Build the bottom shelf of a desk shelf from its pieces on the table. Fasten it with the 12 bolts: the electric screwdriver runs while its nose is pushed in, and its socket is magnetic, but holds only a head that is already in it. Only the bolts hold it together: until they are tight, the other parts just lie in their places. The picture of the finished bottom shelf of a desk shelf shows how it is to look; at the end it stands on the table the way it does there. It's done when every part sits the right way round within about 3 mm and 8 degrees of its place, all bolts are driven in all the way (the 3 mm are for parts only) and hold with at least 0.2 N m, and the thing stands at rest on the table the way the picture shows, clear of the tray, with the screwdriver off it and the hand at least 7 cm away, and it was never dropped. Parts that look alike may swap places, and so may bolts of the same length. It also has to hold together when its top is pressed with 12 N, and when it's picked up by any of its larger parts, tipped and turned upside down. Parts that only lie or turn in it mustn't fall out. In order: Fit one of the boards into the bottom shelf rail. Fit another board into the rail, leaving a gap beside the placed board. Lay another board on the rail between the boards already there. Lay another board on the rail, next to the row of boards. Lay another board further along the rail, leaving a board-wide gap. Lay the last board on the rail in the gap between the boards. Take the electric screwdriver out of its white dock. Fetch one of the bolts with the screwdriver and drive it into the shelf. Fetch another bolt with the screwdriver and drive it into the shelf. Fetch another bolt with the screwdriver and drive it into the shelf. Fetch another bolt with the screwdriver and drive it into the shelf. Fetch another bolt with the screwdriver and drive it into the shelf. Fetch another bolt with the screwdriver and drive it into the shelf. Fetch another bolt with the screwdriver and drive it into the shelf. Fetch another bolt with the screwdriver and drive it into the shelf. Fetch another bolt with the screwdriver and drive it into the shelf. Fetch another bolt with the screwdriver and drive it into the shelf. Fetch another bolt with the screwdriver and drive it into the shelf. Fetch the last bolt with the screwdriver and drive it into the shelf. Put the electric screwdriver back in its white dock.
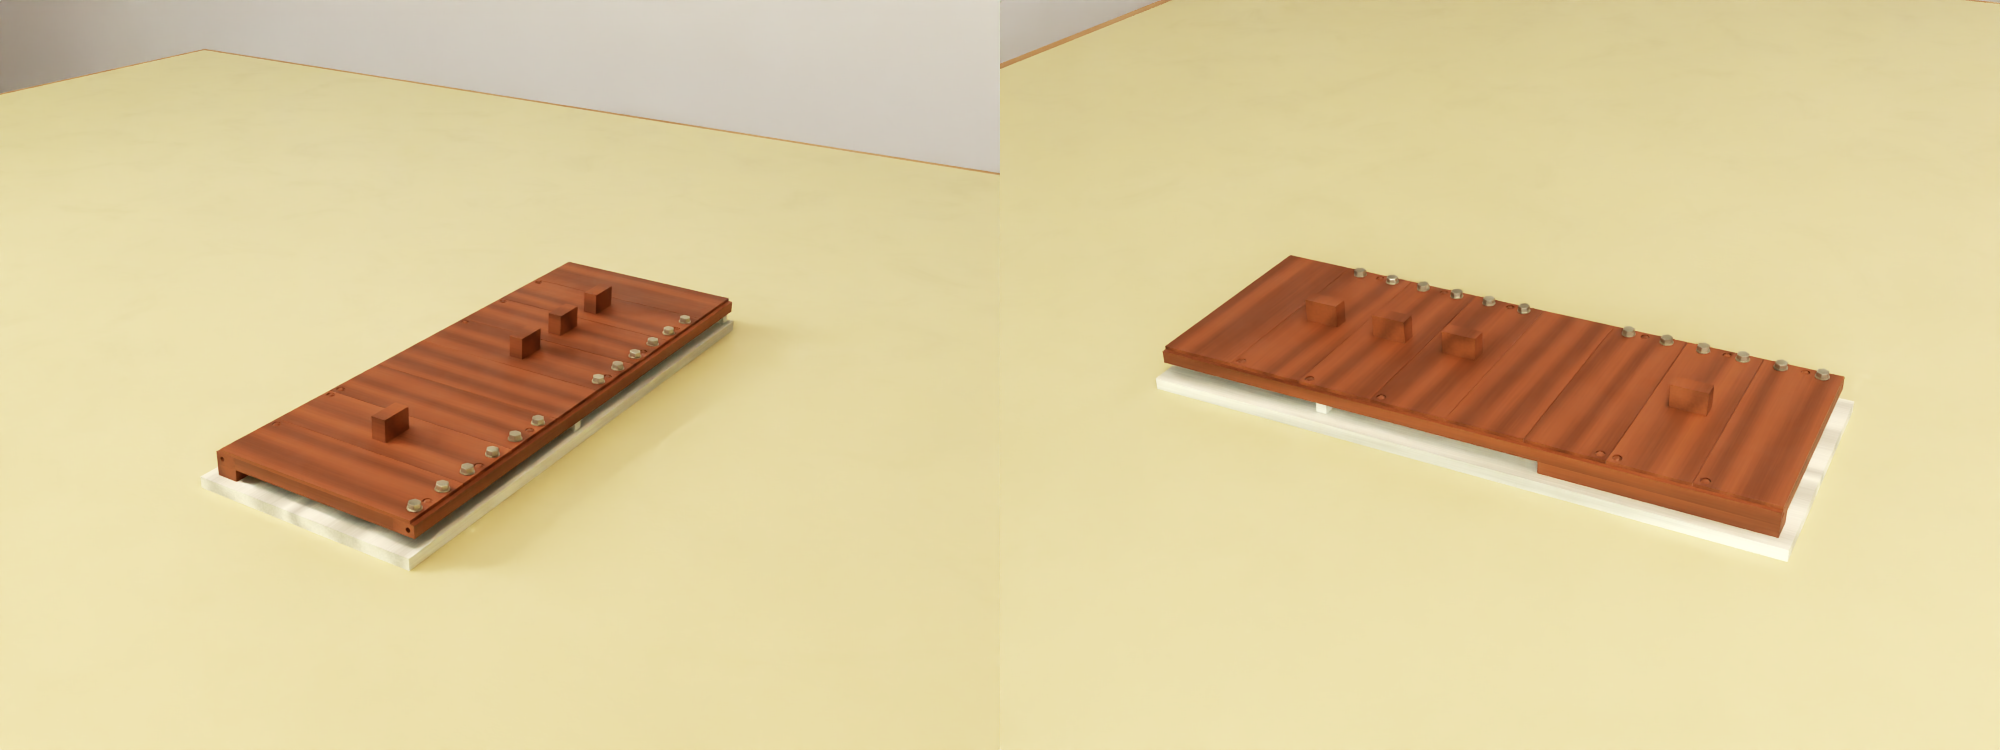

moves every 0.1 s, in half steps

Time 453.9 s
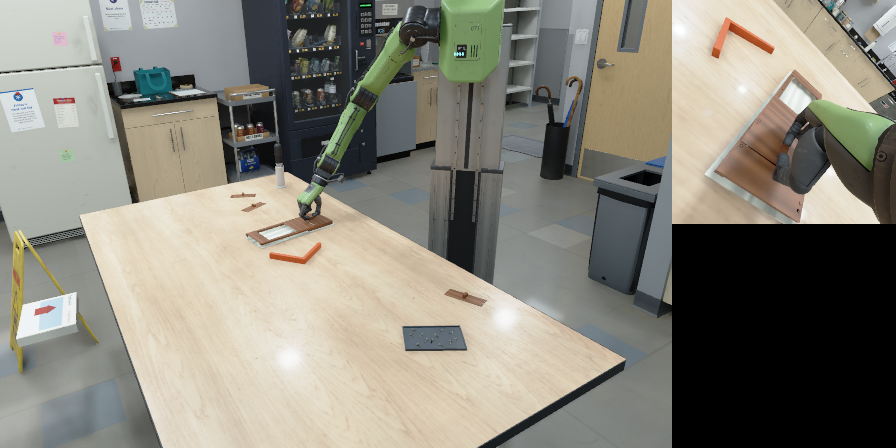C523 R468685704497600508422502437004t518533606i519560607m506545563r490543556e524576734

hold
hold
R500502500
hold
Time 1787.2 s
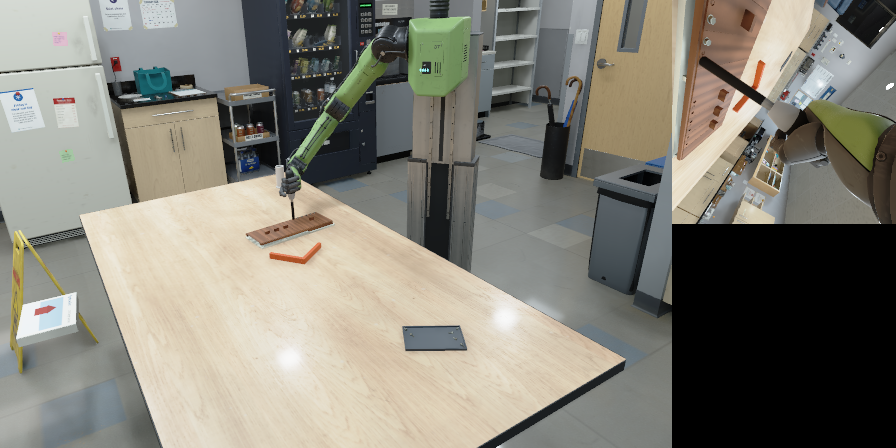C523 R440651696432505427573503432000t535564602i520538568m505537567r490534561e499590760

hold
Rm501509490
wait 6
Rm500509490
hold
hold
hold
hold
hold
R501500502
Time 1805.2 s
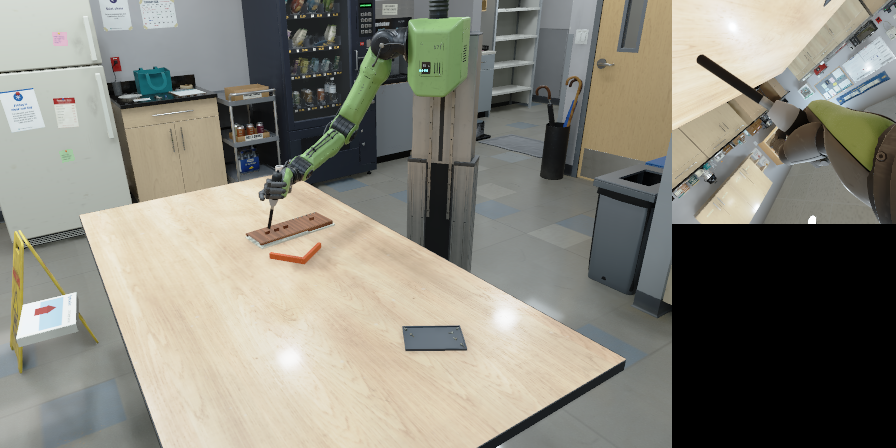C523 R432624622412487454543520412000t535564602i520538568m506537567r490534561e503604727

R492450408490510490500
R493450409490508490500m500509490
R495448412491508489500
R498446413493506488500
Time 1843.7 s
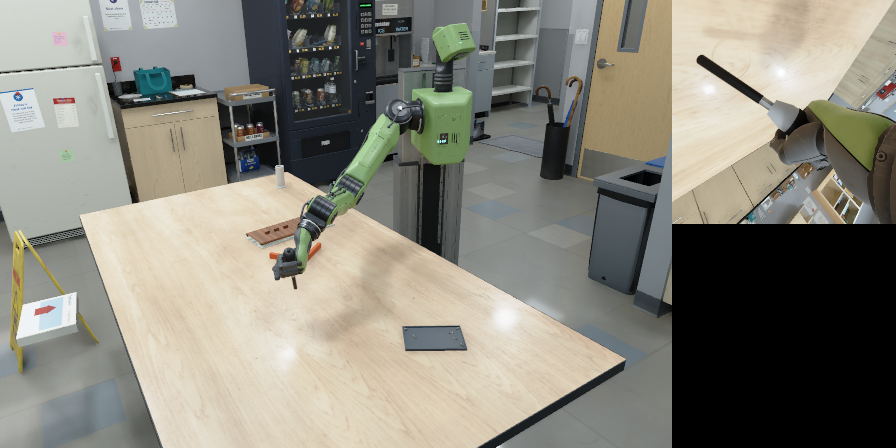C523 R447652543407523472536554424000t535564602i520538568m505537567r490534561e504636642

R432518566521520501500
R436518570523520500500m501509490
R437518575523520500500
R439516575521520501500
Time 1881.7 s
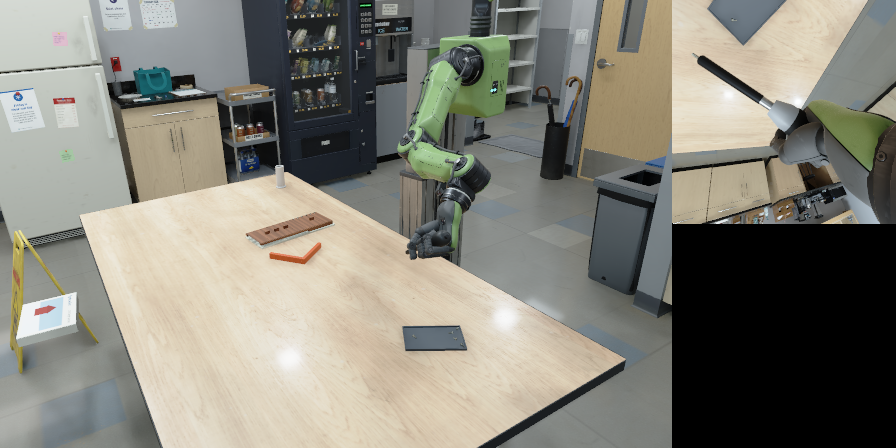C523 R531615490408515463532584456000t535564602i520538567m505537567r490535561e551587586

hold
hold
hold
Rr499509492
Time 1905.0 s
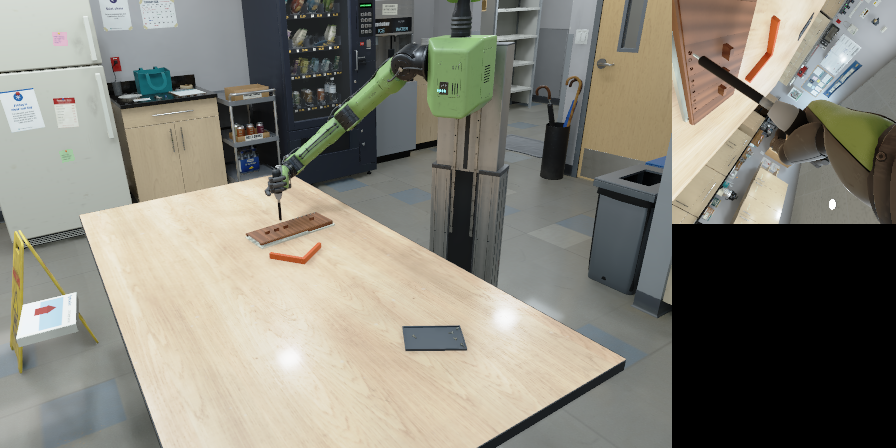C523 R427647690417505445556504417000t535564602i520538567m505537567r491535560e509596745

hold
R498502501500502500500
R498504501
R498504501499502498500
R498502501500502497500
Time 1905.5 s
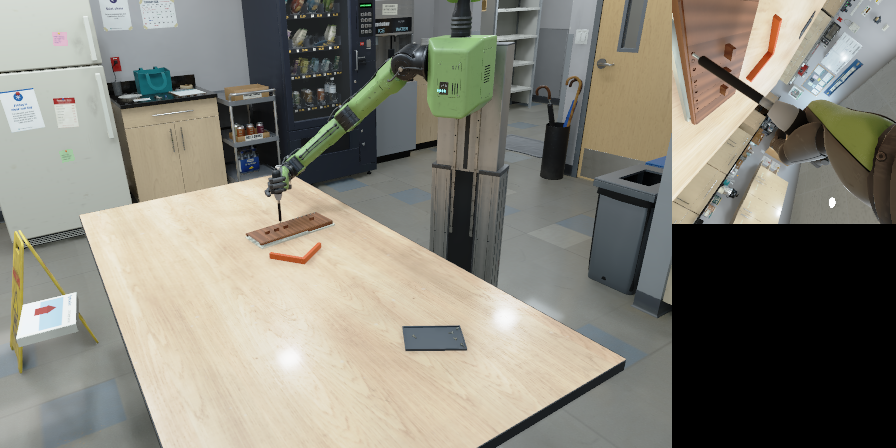C523 R426648691416504446554503416000t535564602i520538567m505537567r491535560e509597744

R499500498
R503498498
hold
R502500503
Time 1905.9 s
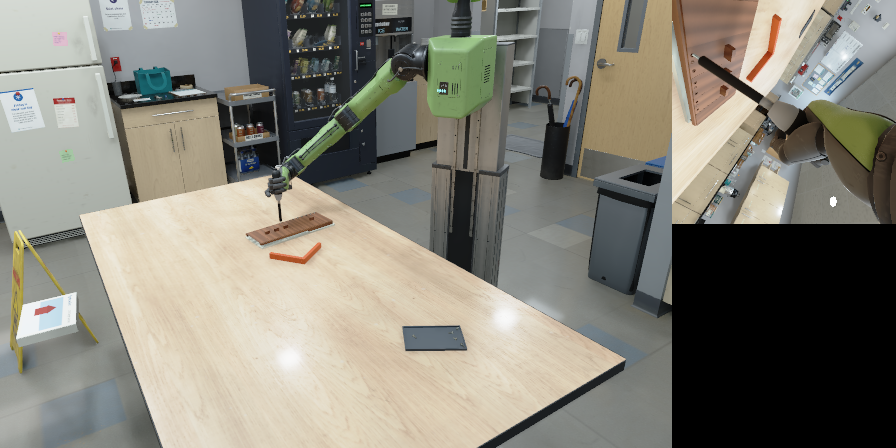C523 R426648691416505446554503416000t535564602i520538567m505537567r491535560e509597744

hold
R500500503m500510492
R497500500500502500500r498509493
hold
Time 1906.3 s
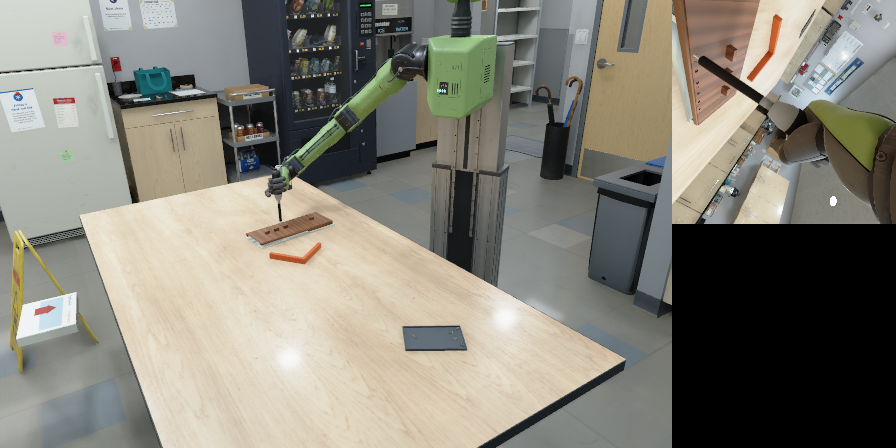C523 R426649691416505446554503416000t535564602i520538567m505537567r490535560e509597744

hold
hold
R503500500
hold
Rm501510493r500510492
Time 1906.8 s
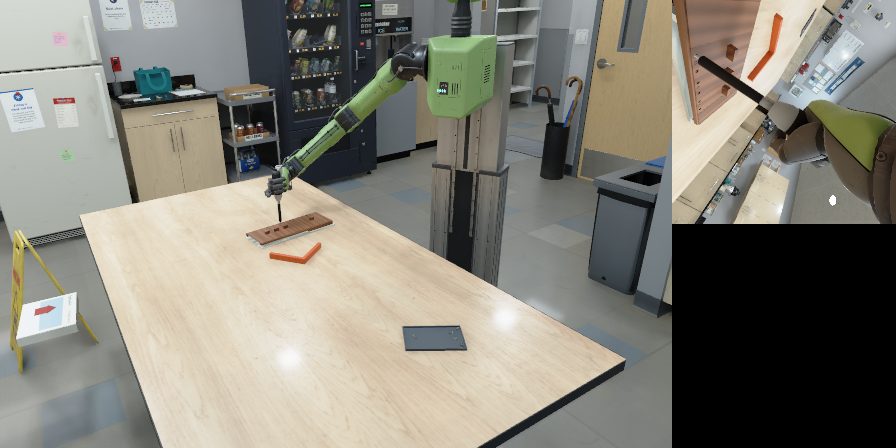C523 R426649691416505447554503416000t535564602i520538567m505537567r490535561e509597744

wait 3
Ri501506490
hold
Rm499509492
hold
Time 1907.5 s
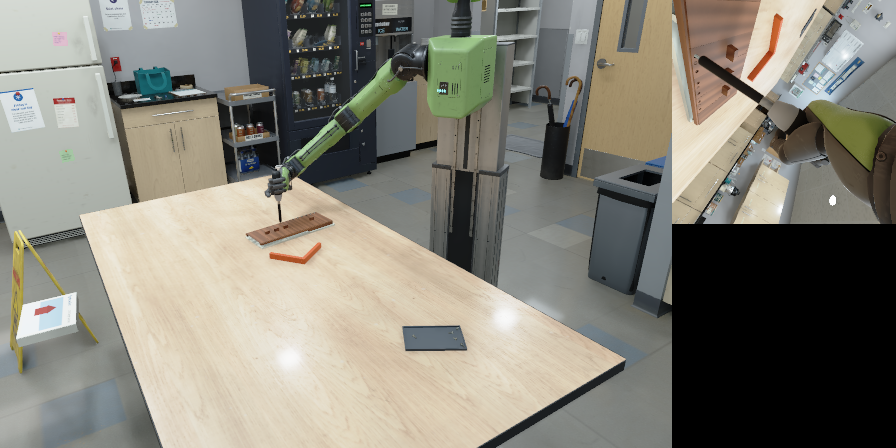C523 R426649691416505447554503416000t535564602i520538567m506537567r491534560e509597744

hold
hold
Rr499510493
hold
hold
hold
hold
hold
Rm500510493
hold
hold
Ri500507491
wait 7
Ri501507491
Rm500509492
hold
hold
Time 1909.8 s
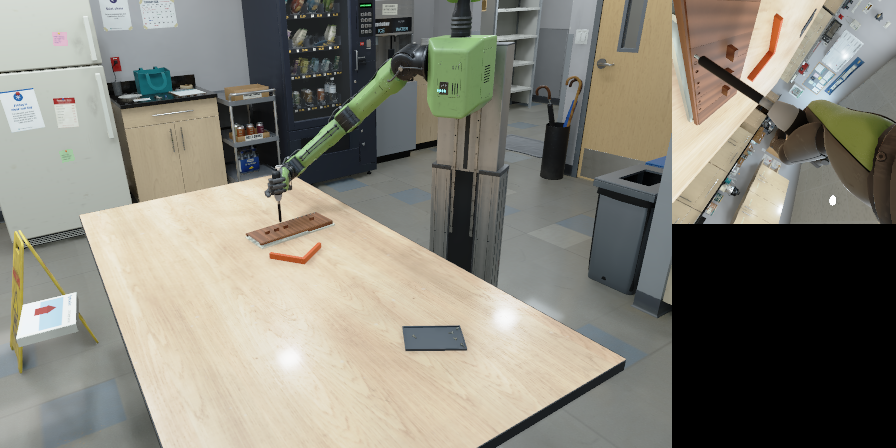C523 R426649691416505447554503416000t535564602i520538567m505537567r490534560e509597744

hold
hold
hold
hold
Rr498509492
hold
hold
hold
hold
Rr499510493
hold
Rr500510493
hold
hold
hold
hold
Ri501506490
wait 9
Ri501507491
hold
hold
hold
hold
hold
Rm500510493r499509492
hold
hold
R500500500
R500502500502502499500
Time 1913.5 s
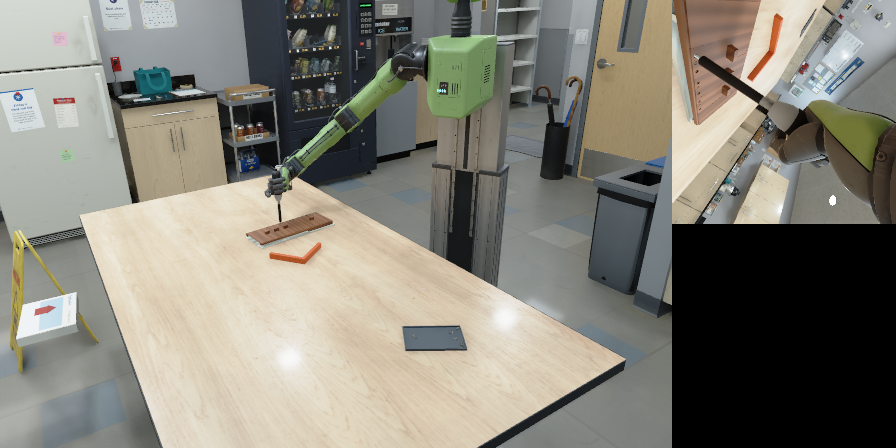C523 R426649691416505447553503416000t535564602i520538567m506537567r491534560e509597744

hold
R502502499
hold
R503500498
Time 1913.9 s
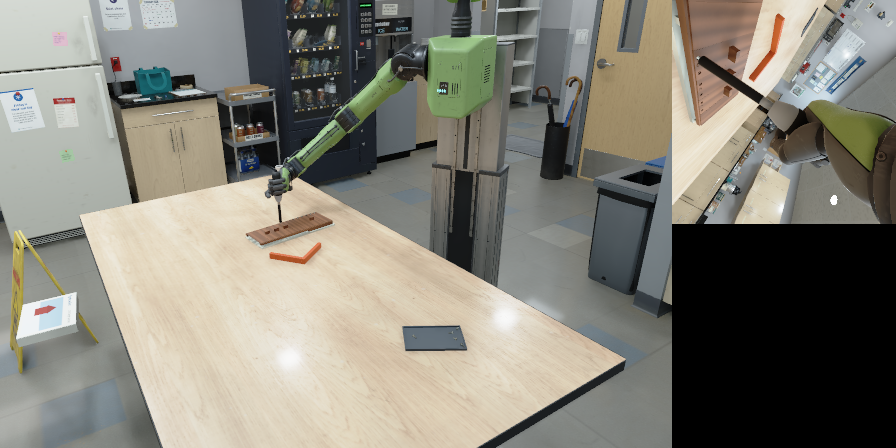C523 R426650691415505447553504415000t535564602i520538567m506537567r491534560e509598743

R503500498
R503500498
R500500500
R494500502499504498500
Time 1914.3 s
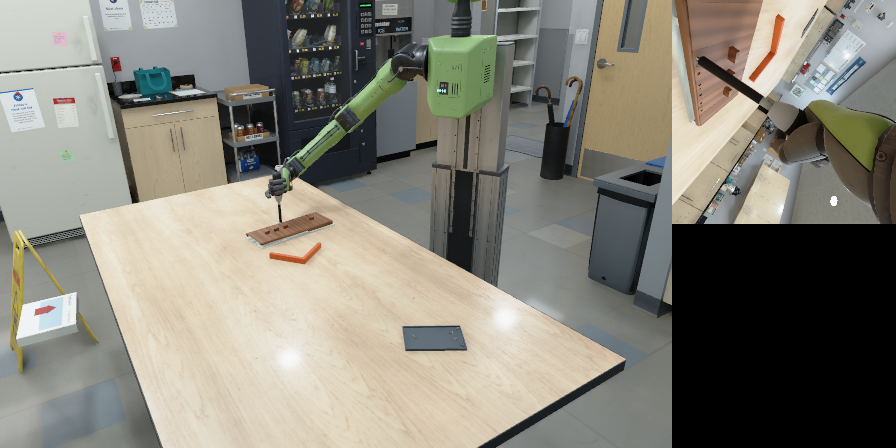C523 R426650691415505447553504415000t535564602i520538567m506537567r490534560e509597744

R493500501m500509492
Rr499510493
R501500502
R505498504501498502500
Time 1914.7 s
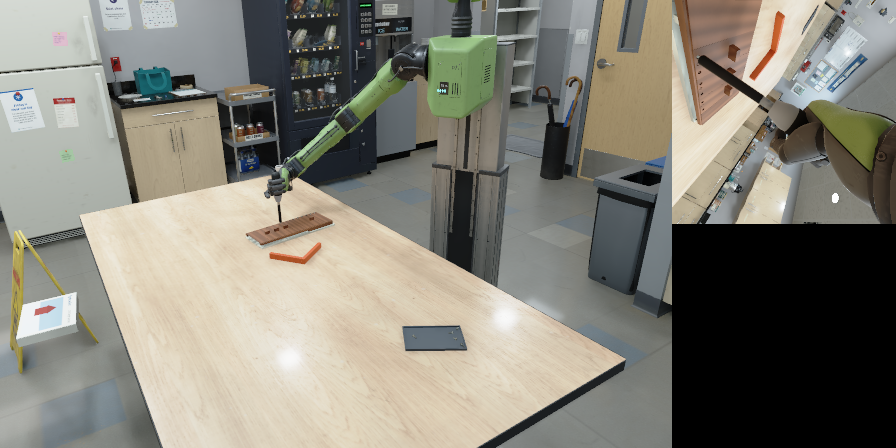C523 R426650691415505448552503415000t535564602i520538567m506537567r490535560e509598743

R508498504501496502500
hold
R502500499500502500500
R497502492
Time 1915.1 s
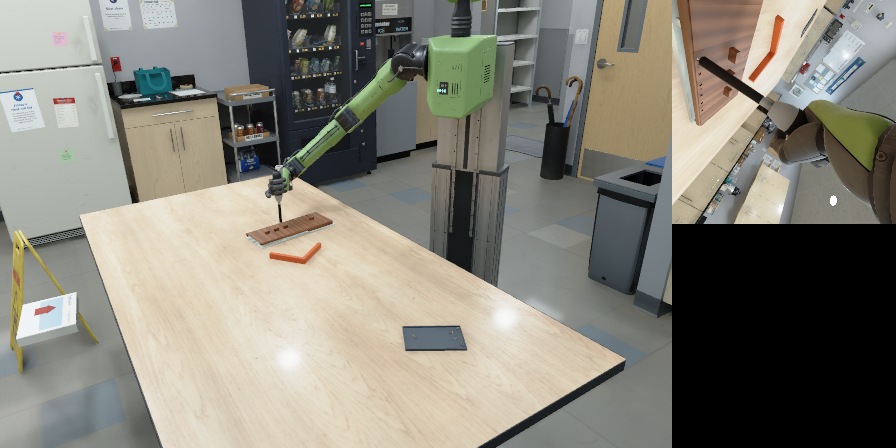C523 R426650691415505447553504415000t535564602i520538567m506537567r490535560e509598743

R495502491
R498502494502502499500
R499502498
R501500504498500501500
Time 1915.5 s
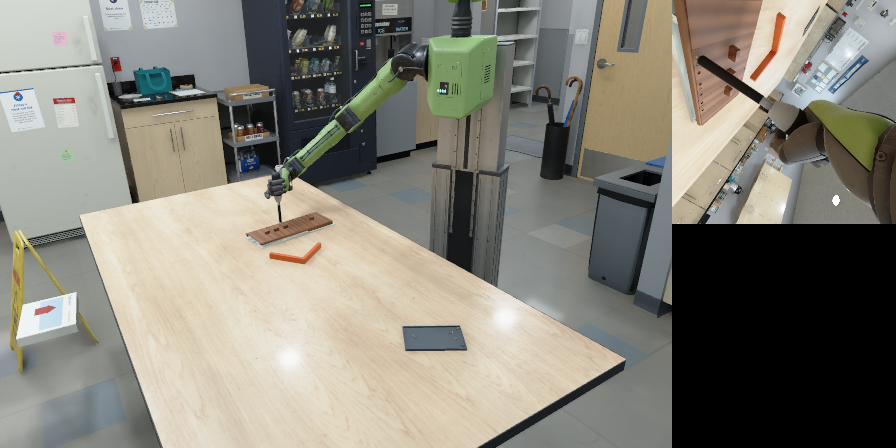C523 R426650690415506448552504415000t535564602i520538567m506537567r490535561e509598744

R502500506i500507491
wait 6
Ri501506491
hold
Rm499510493
hold
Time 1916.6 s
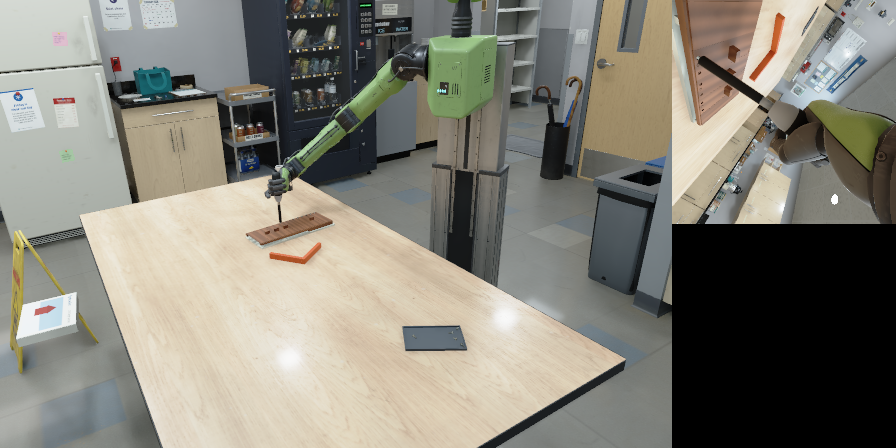C523 R426650691415505448552504415000t535564602i520538567m505537567r490535561e509598743

hold
hold
hold
Rm500510492
hold
Rm501510492r499509492
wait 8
Rr500510493
hold
Ri501506491
Rm499510493
hold
hold
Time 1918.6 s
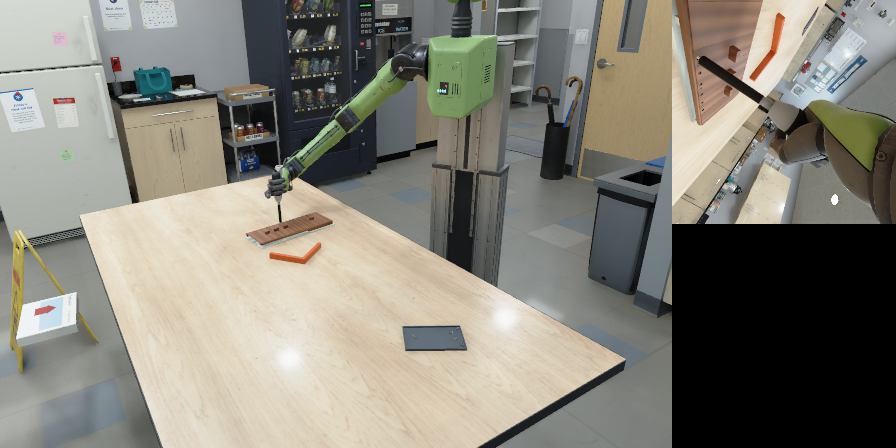C523 R426650691415505448552504415000t535564602i520538567m505537567r491535560e509598743

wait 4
Rr499509492
Rm500509492
hold
hold
hold
Rr499510493
hold
Rm501510493
hold
hold
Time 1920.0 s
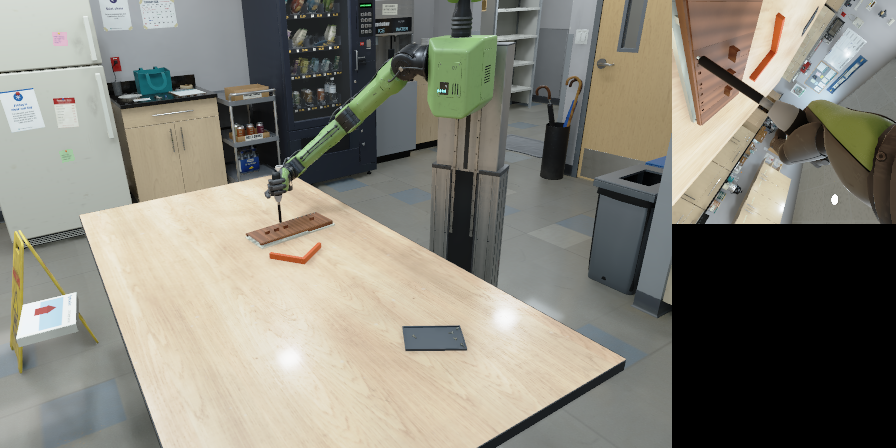C523 R426650691415505448552504415000t535564602i520538567m505537567r490535560e509598743

hold
hold
hold
hold
Rm499510492
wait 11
Rm501510492
hold
hold
hold
hold
hold
Rm500510492
hold
hold
Rm499510492
hold
hold
hold
hold
hold
hold
hold
Rm500510493
Ri500507491
hold
hold
hold
hold
hold
R500502500500502500500
R500506500
R500506500500504500500m501509492
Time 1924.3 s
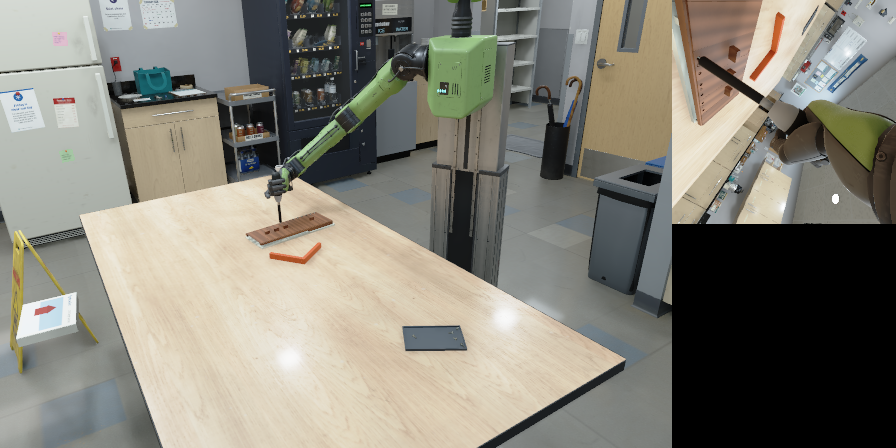C523 R426650691415506448552503415000t535564602i520538567m505537567r490535561e509598743

R498508501i501506490
hold
hold
hold
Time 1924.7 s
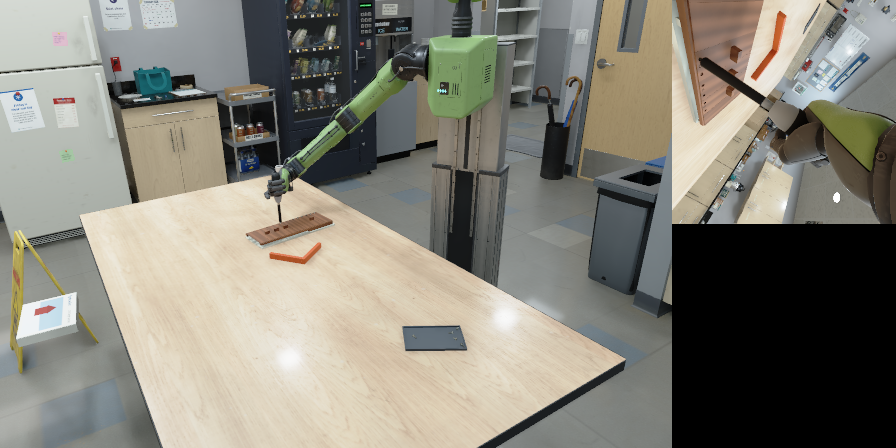C523 R425650691414506449551503414000t535564602i520538567m506537567r490535560e509598743

hold
R500506500500502503500
hold
hold
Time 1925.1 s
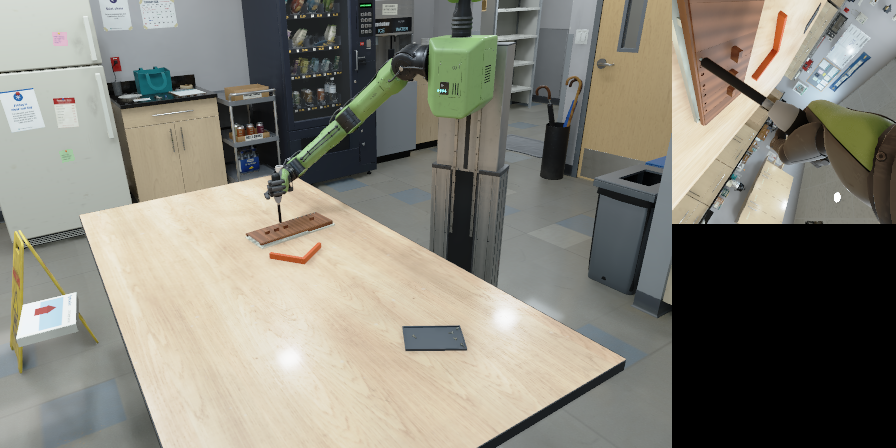C523 R425651691414506450550504414000t535564602i520538567m506537567r490535560e509598743

Ri501507491m500510493
hold
hold
R501504502
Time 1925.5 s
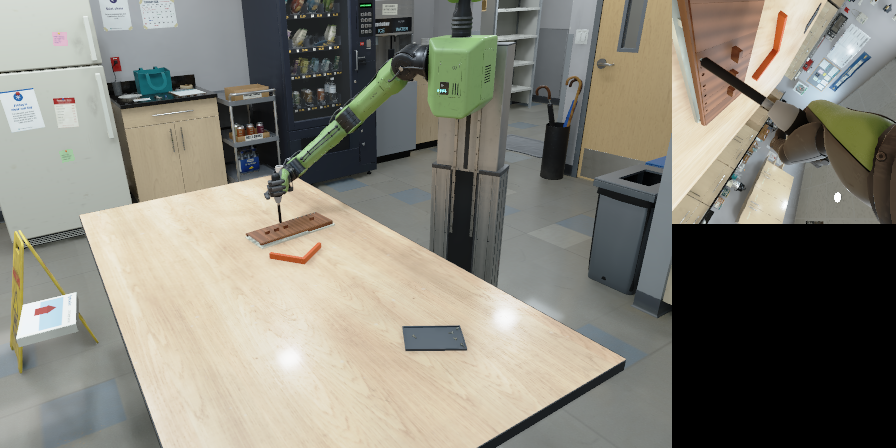C523 R425651691414506450550504414000t535564602i520538567m506537567r490535560e509598743

Rm499510492
R501506502
hold
hold
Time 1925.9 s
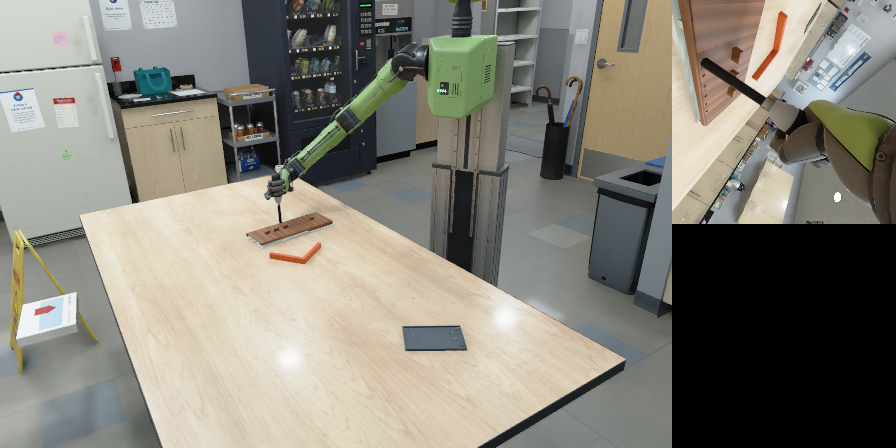C523 R425651691414506450550504414000t535564602i520538567m505537567r490535560e509598743

hold
hold
Rm500510492
hold
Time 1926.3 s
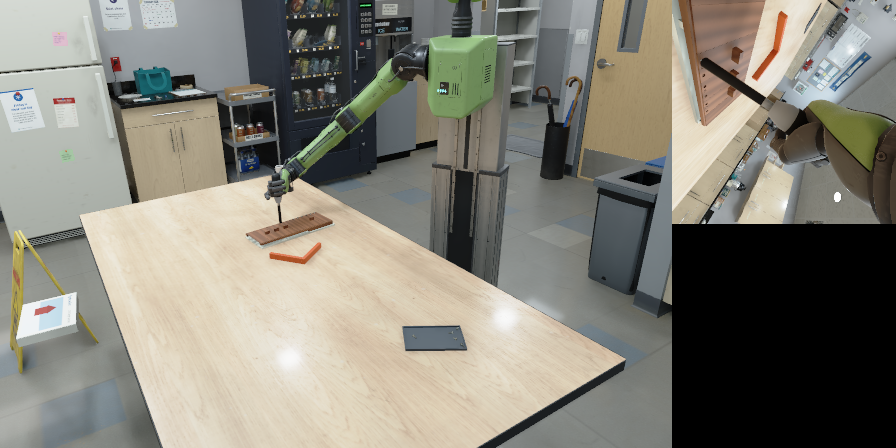C523 R425651691414506450550504414000t535564602i520538567m505537567r490535560e509598743

hold
R500506500
R500506500498502501500m501510492
hold
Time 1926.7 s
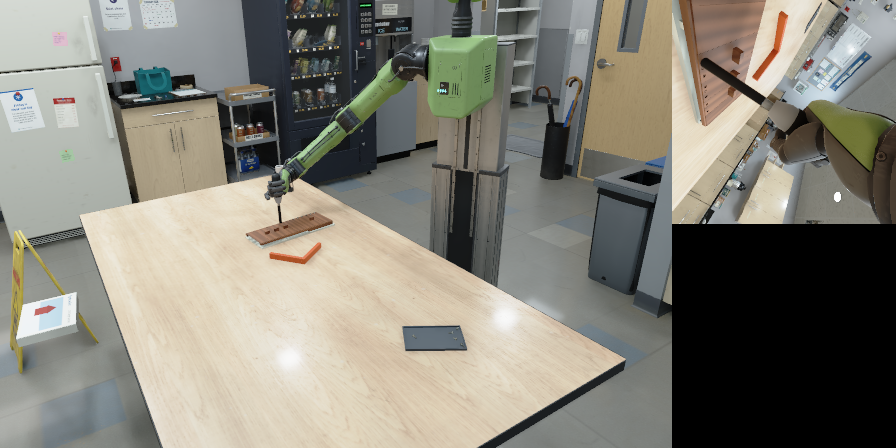C523 R425651691413506450550504413000t535564602i520538567m505537567r490535560e510599743

hold
R501504502
hold
hold
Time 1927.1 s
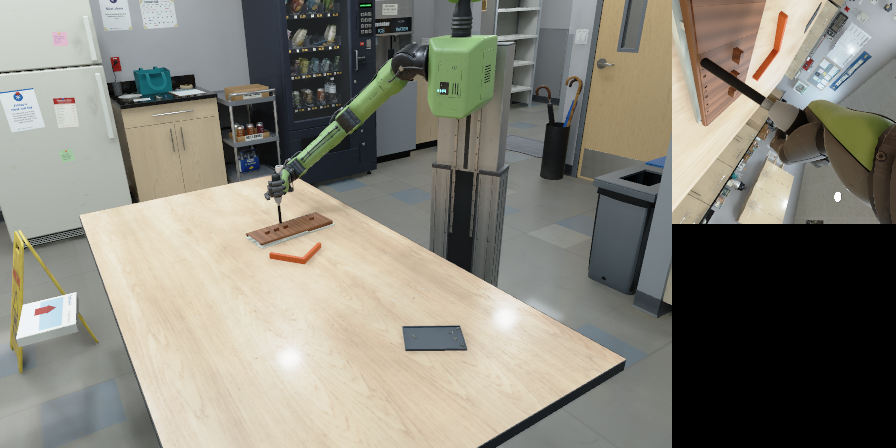C523 R425651691413506450550504413000t535564602i520538567m506537567r490535560e510599743

hold
hold
hold
Rm500509492
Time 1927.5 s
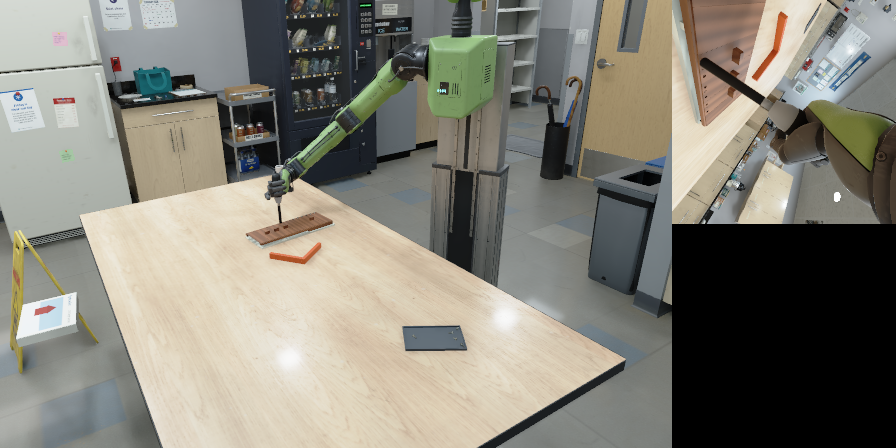C523 R426651691414506450550504414000t535564602i520538568m506537567r490535561e510599743

hold
hold
hold
hold
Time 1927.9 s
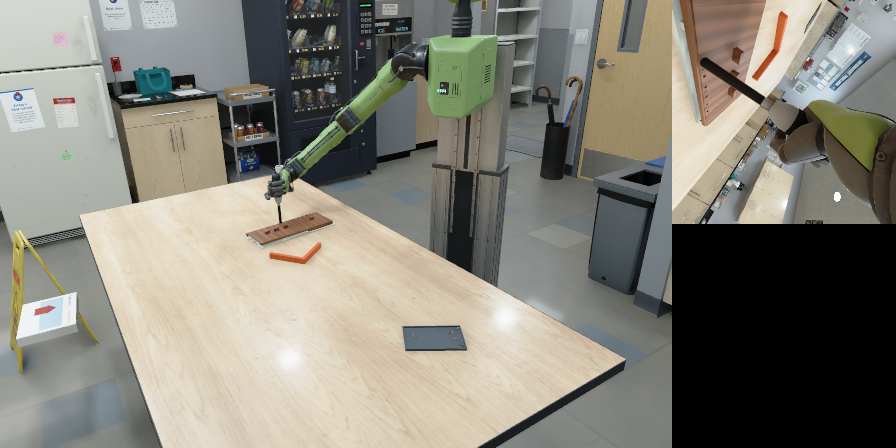C523 R426651691414506450550504414000t535564602i520538568m506537567r490535561e510599743

Rm499510492
hold
hold
Rr499509492
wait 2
Rm500510492
hold
R500500500500500503500m501510492
R500498500
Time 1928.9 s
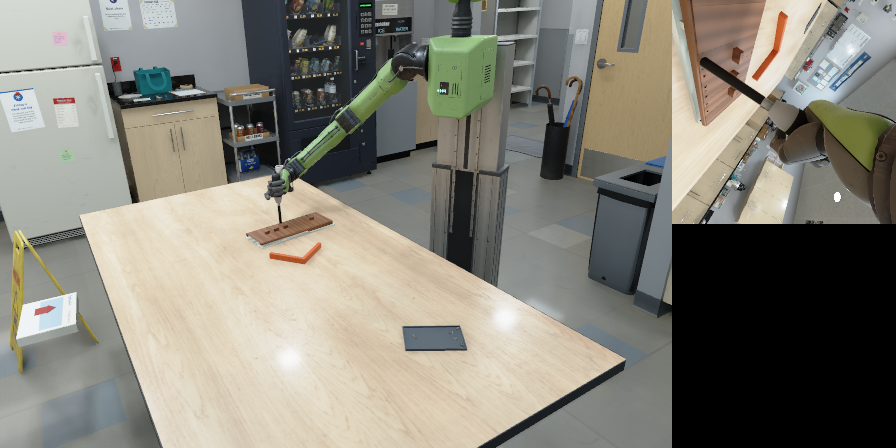C523 R426651691414506450550504414000t535564602i520538567m505537567r490535560e510599743

R501496502498498501500
R503496498500498503500
R507498487509496508500r500510492
R512500476519496511500
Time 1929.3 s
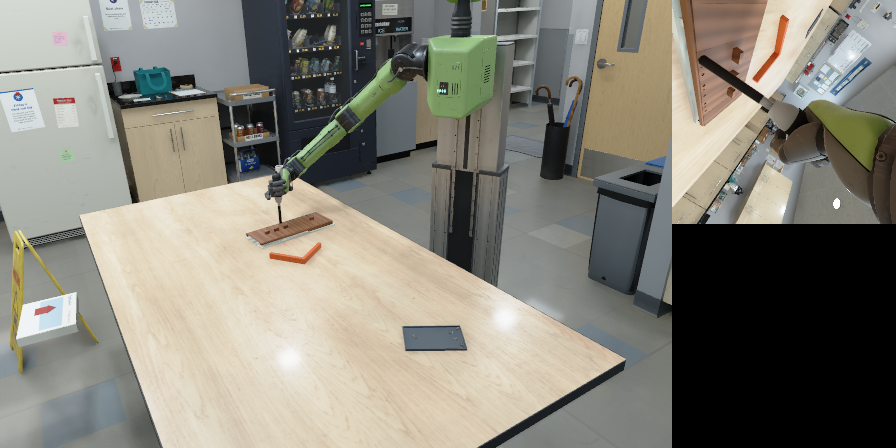C523 R427651689415506448552509415000t535564602i520538567m506537567r491534560e510598744

R515502471524496512500
R515504471525498513500
R514506469525498513500
R515506471525500513500m499510493
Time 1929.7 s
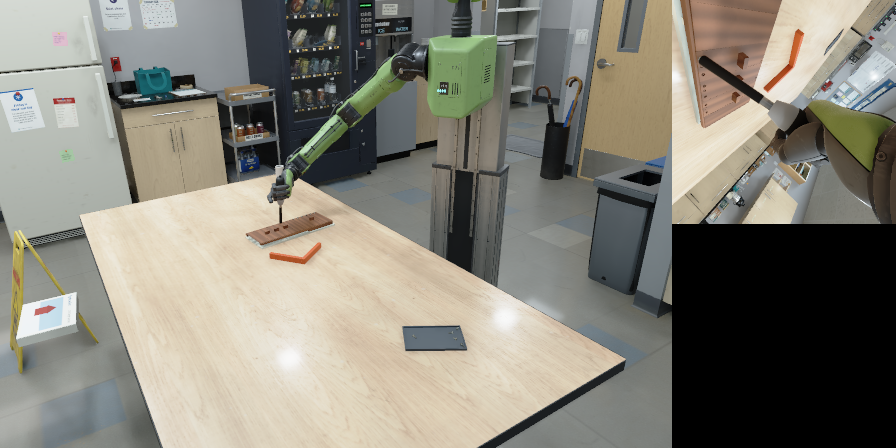C523 R430652683415508449551529419000t535564602i520538567m506537567r491534560e510594749

R515508471524502514500r499510493
R514510472524504514500
R513510475523506513500
R510506480519504511500
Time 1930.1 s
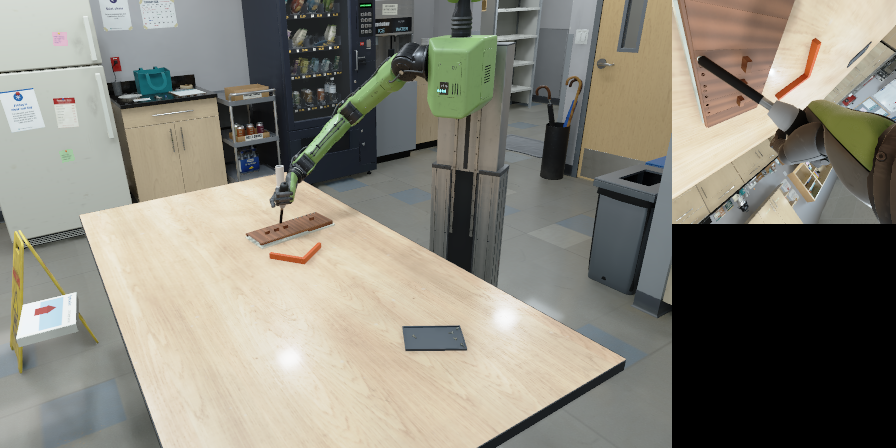C523 R432653678412508452546545423000t535564602i520538567m505537567r491535561e512593752

R506500488511500507500
R502492496i501506490
R494486499
R490486500
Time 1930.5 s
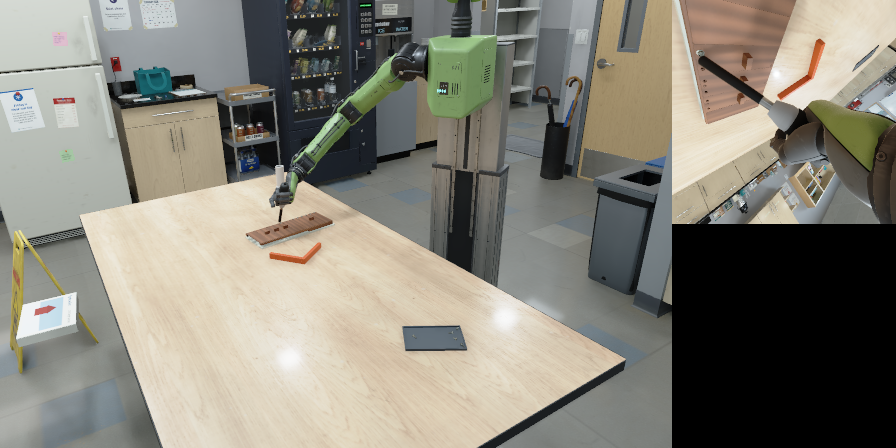C523 R432653677412507453544550426000t535564602i520538567m505537567r491535560e512592752

hold
R500496500
hold
Rm500509492
hold
R500498500r499509492
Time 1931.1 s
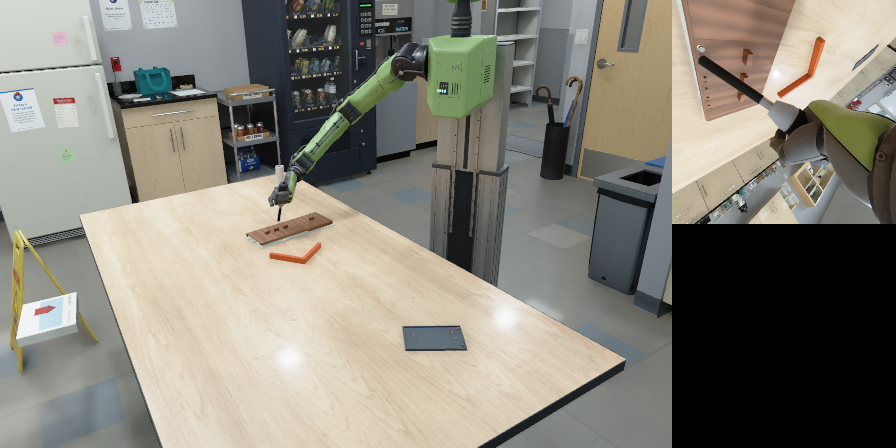C523 R431652677412507453544550425000t535564602i520538567m505537567r491535560e511592752

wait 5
Rm501510493
Rr499510493
Rm500510493
Ri501507491
hold
hold
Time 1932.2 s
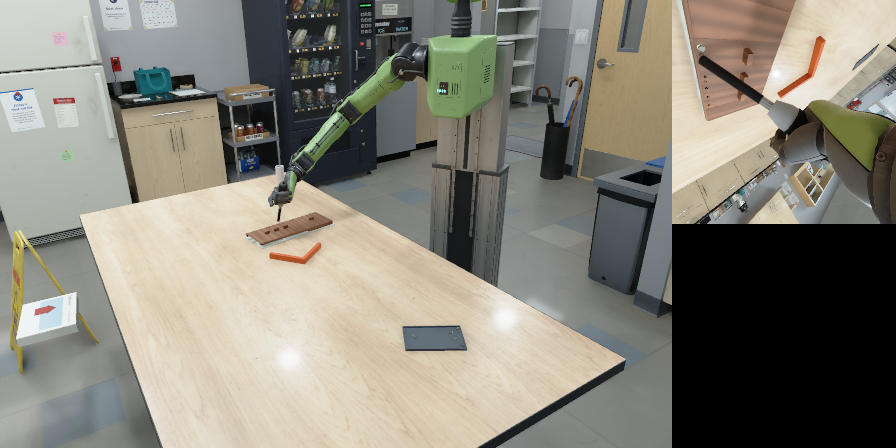C523 R431652677412507453544550425000t535564602i520538567m506537567r491535560e511592752

hold
hold
hold
hold
hold
Ri500507491
hold
hold
hold
hold
hold
hold
hold
hold
hold
hold
Rm499510493
Ri501506491
hold
hold
hold
hold
hold
hold
Rm500510492
hold
hold
hold
hold
hold
hold
Rm501510492
hold
hold
hold
hold
hold
Rm499510493
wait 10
Rm500509492
hold
hold
hold
hold
hold
Rr499510493
hold
hold
hold
hold
Rm500510493
hold
hold
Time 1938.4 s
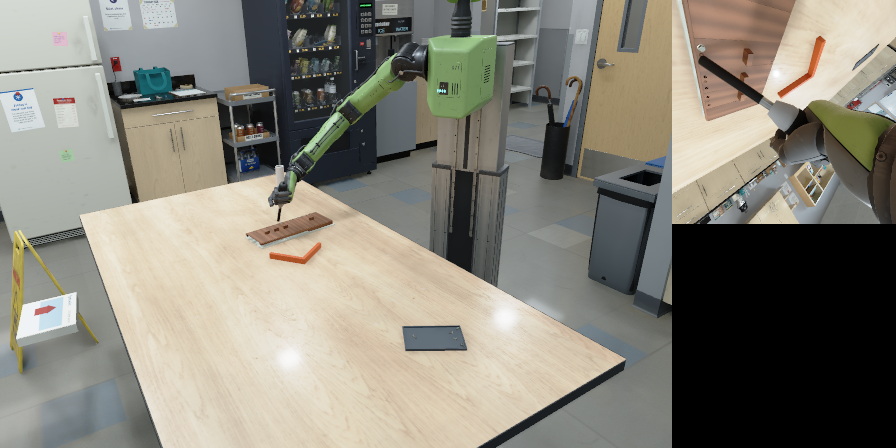C523 R431652677412507453544550425000t535564602i520538567m505537567r490535560e511592752

hold
Ri501506490
hold
hold
hold
hold
hold
hold
hold
hold
hold
hold
hold
hold
Ri500507491m500509492
hold
hold
hold
hold
hold
hold
hold
hold
hold
hold
hold
Ri501506491
hold
Rm500510493
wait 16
Rm500509492
hold
R499494493499500498500
R493486478494502502500
R487476457487504503500
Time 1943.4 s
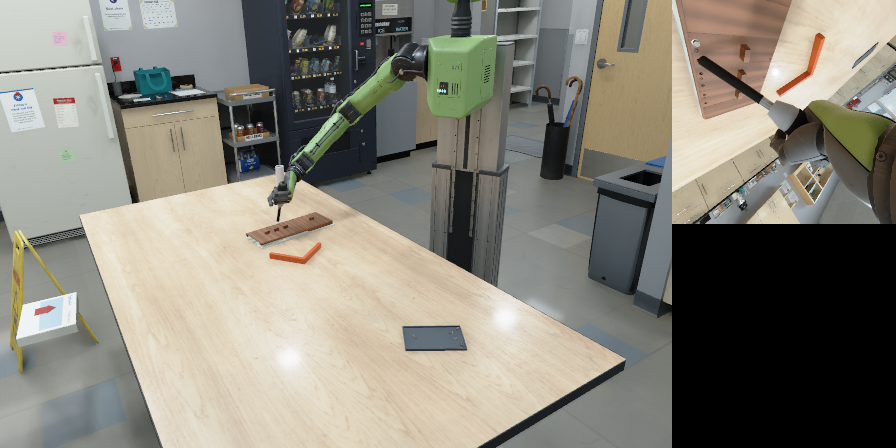C523 R431651675412505453543549424000t535564602i520538567m506537567r490535560e511593751

R480468435480508503500
R476466420475512504500
R476470410473516501500
R480478406472516496500
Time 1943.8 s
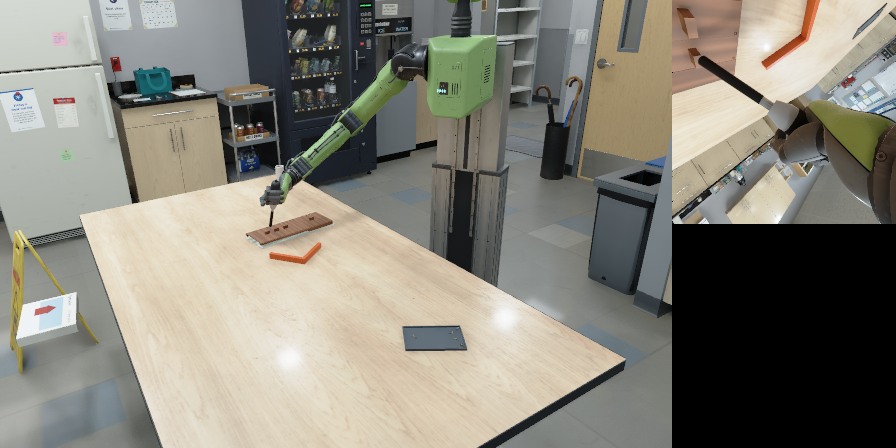C523 R425644660408495461535536414000t535564602i520538567m506537567r490535560e512603740

R486488404474516492500
R491496403474516490500
R492500402477516487500
R496504404481514485500m500510493
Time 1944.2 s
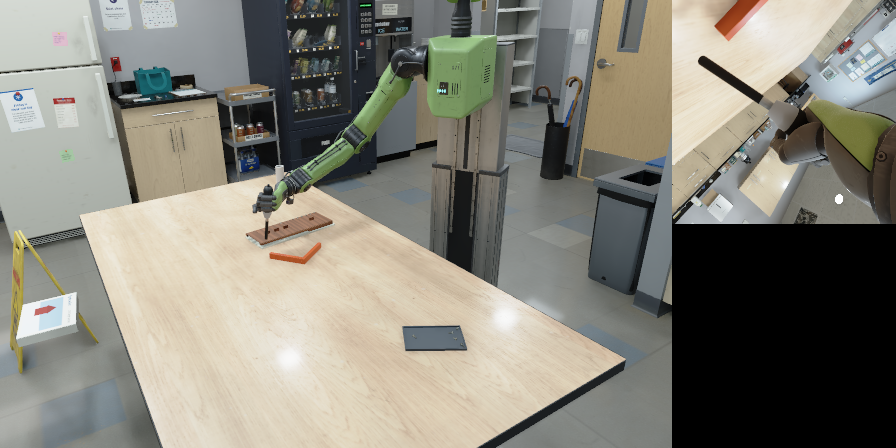C523 R422643640404495473526517405000t535564602i520538567m506537567r490535560e515613720

R501504403484512482500
R504504411488510481500
R504504426493508485500
R505504451497504490500
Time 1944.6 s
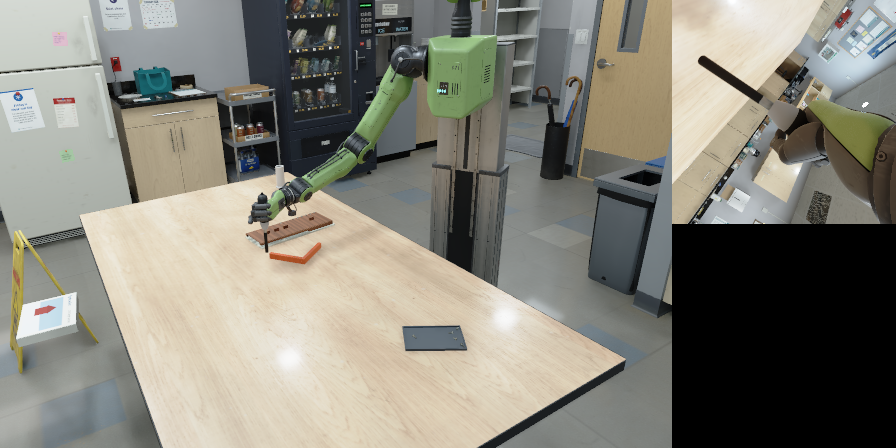C523 R421645621402503481519505402000t535564602i520538567m506537567r490535560e516616700

R504500476498502494500
hold
hold
hold
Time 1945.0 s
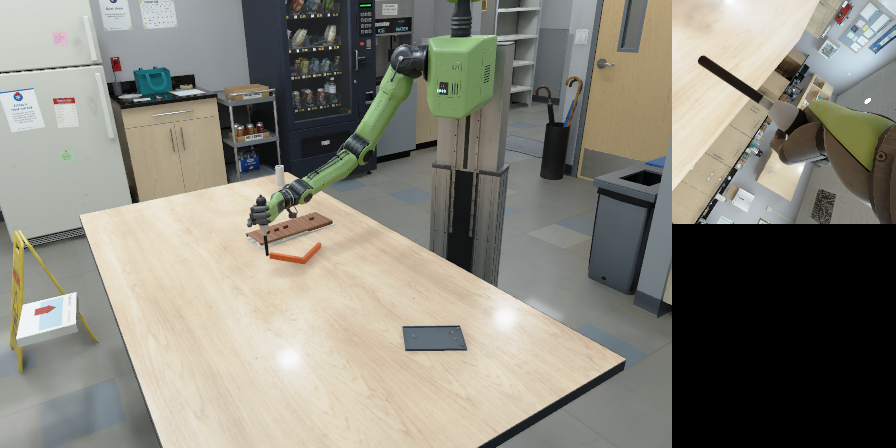C523 R422645618402505482519504402000t535564602i520538567m506537567r490535560e516616697

hold
hold
hold
R506498498r499509492 B500500504
R510498487500498500500 B500500512
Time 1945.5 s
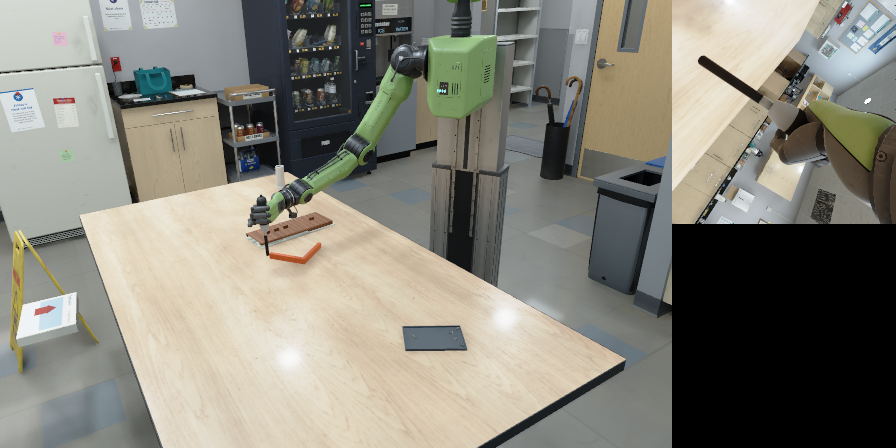C523 R422645618402505481519504402000t535564602i520538567m506537567r490535560e516616697

R518498468 B500500524
R528498451498498501500 B500500535
R536500442500496500500m499510492 B500500544
R538498445500496500500 B500500552
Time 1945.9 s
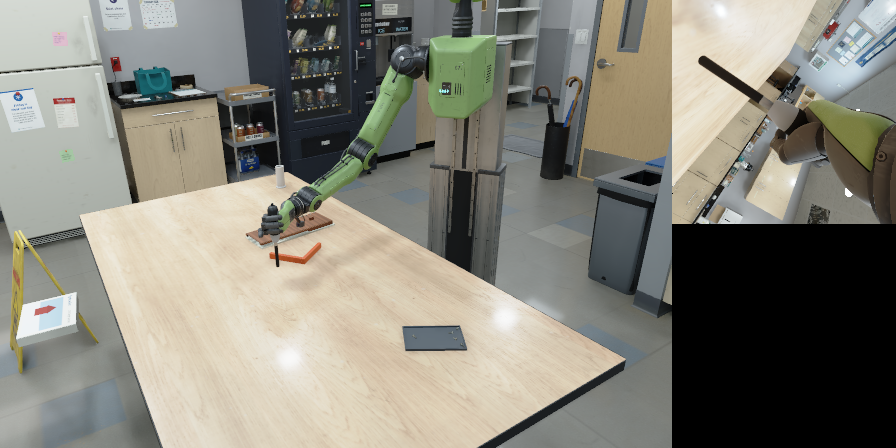C523 R435645593405504471530504405000t535564602i520538567m505537567r490534560e519617683

R538496451 B500500561
R537498456499496498500 B500500568
R538498461 B500500574
R535500467r499510493 B500500578
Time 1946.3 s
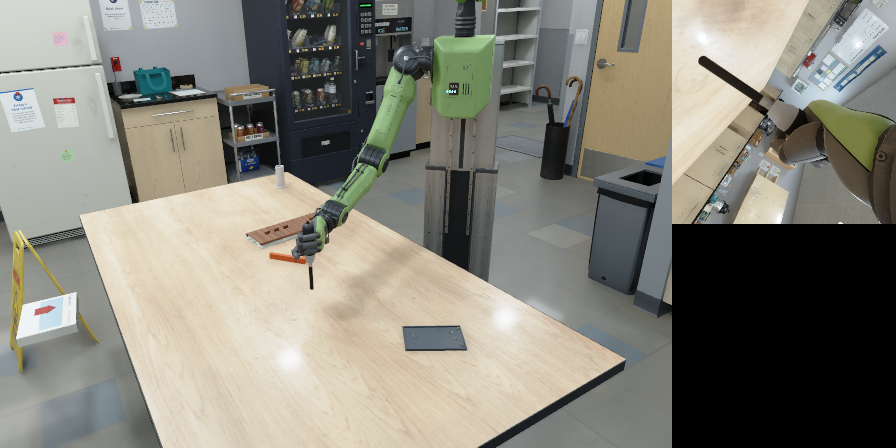C523 R466645554413504451549503413000t535564602i520538567m505537566r490534560e528618661

R530498477500498500500 B500500581
R525498486500498500500 B500500582
R517498492m500510493 B500500583
R512498496 B500500582
